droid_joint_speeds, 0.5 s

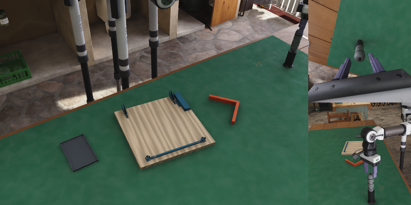R joints -53 100 92 61 80 93 -14, 840 246 211, 0 0 -100, 9 -100 0, 54. Torso joints 625. Base. Camera 825 -1199 896, -34 66 -67, 89 46 0

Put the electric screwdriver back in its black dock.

[0.02, 0.07, -0.04, -0.06, -0.04, 0.08, 0.03, 0.51, 0.000, 0.000, 0.000, 0.000]
